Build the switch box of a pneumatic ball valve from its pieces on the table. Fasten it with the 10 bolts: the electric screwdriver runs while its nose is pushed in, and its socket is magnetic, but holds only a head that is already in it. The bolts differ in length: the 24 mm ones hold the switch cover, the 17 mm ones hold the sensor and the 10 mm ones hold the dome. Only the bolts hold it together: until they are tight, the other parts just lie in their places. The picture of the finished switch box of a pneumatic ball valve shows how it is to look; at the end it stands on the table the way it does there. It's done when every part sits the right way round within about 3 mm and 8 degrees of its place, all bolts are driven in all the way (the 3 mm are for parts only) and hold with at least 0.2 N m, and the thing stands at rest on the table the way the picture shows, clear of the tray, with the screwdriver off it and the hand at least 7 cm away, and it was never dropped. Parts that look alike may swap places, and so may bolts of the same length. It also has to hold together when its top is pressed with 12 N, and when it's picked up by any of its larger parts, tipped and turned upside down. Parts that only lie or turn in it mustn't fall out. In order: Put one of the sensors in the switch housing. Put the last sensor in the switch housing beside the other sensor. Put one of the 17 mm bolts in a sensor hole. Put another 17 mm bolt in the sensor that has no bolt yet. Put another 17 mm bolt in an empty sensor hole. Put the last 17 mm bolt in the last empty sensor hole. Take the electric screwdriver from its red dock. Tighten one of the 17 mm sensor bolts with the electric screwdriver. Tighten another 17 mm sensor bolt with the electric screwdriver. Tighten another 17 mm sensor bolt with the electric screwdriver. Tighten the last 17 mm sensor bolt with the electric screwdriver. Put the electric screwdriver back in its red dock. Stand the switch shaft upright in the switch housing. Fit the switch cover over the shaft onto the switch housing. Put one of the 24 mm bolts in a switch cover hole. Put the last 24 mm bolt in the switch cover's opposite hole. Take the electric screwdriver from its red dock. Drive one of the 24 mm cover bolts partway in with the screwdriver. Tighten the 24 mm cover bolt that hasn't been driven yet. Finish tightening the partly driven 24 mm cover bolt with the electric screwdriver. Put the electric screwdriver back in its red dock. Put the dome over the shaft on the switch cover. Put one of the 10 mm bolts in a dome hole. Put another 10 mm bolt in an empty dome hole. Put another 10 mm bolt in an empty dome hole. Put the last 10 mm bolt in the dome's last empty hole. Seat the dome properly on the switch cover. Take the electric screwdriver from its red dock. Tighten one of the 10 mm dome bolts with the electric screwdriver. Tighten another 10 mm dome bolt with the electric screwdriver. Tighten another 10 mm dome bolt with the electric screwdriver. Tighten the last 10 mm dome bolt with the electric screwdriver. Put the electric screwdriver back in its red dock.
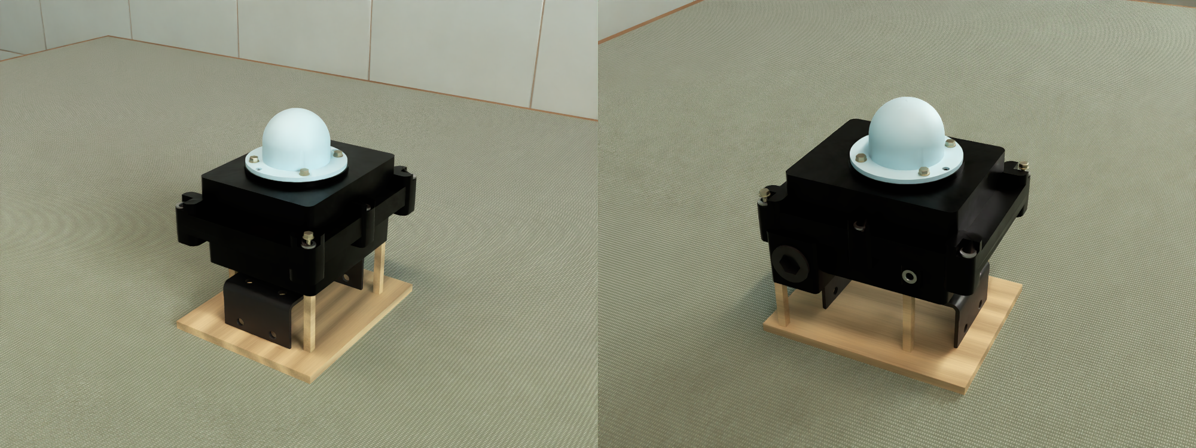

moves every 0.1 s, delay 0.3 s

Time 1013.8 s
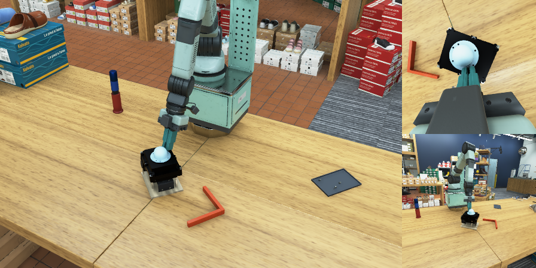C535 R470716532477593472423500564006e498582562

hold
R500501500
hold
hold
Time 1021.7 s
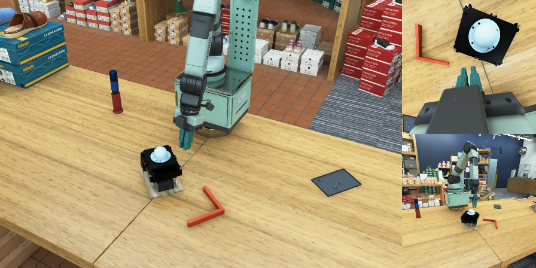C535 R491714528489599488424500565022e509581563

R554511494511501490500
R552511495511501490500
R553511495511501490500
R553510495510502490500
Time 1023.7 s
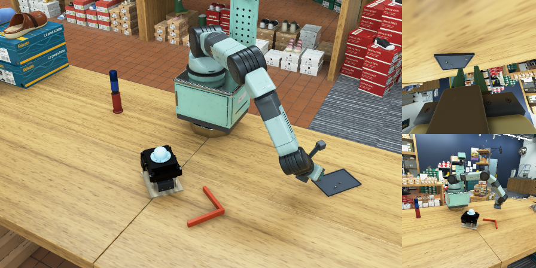C535 R607736522555562555430499571024e539646535

R519504501503501496500
R509502500
hold
hold
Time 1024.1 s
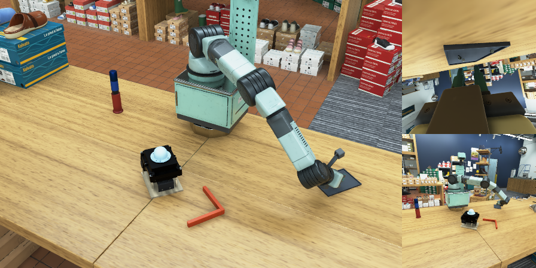C535 R622739522561552560430500572024e544660538

hold
hold
hold
hold
hold
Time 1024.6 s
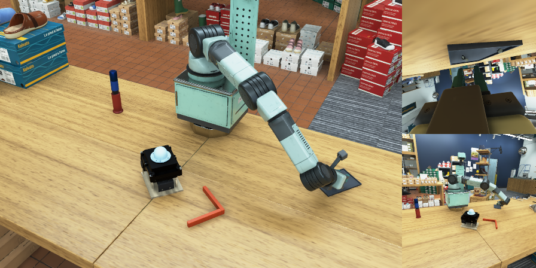C535 R625739522562550560431500572024e546663538

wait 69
R500501500500500500487
R500503500
R500505500
R500507500500499500500
R500508500
R499508500
R499507500
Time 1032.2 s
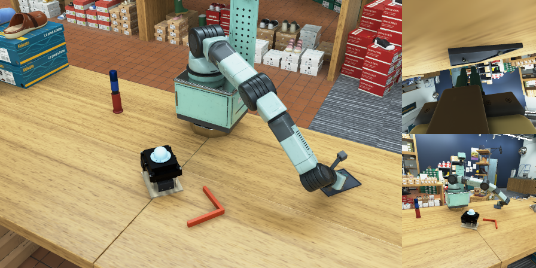C535 R625741522562550560430500572011e546665539

R500505500
R501503500
hold
hold
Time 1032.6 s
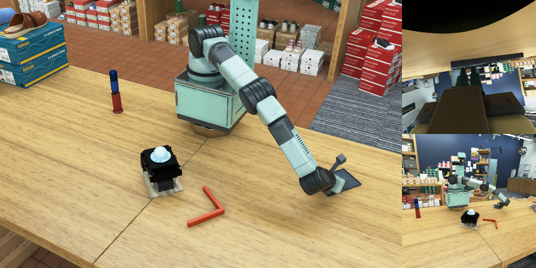C535 R624744522562550561430500571011e546668540

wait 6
R500502501500500500489
hold
hold
R499502500
hold
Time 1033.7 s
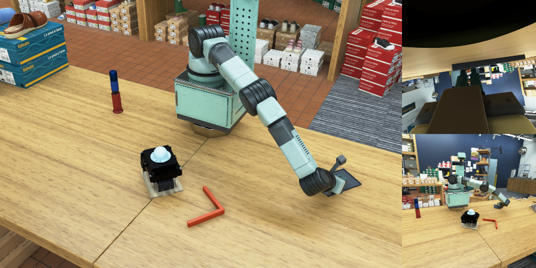C535 R625744522562549561430500571011e546669540

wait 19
R499501500
R499499500
R495495500500500503500
R488490500500501505500
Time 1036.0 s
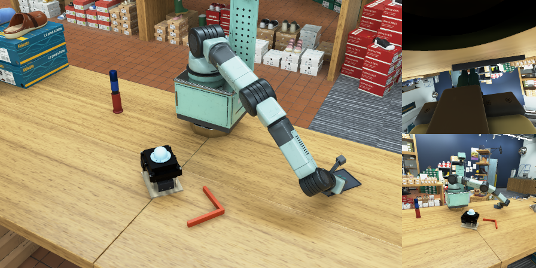C535 R625744522562549561430500571006e546670540

R477486499500503508500
R466484499501504512500
R459483500502505515500e488447495
R455483501502505517500
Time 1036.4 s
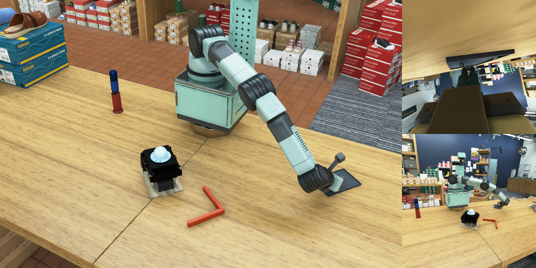C535 R621741522560553560431497572006e545664538

R453483500501505518500
R452485499501506518500
R452487499501506517500
R451487499500506517500
